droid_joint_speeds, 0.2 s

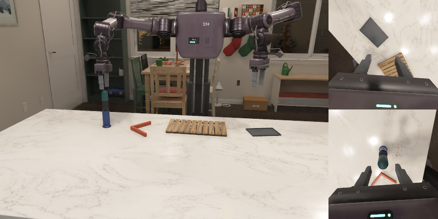R joints 112 68 -122 82 -80 9 12, 479 -479 988, 0 0 -100, -100 0 0, 60. L joints 118 57 -121 107 -79 12 12, 463 294 1022, 1 0 -100, 82 -58 0, 60. Torso joints 781. Base. Camera 1741 41 1273, -94 -15 -30, -16 99 0

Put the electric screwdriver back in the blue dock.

[0.09, 0.01, 0.06, 0.00, -0.15, 0.01, -0.02, 0.45, 0.00, 0.00, 0.00, 0.00, 0.00, 0.00, 0.00, 0.45, 0.000, 0.000, 0.000, 0.00]
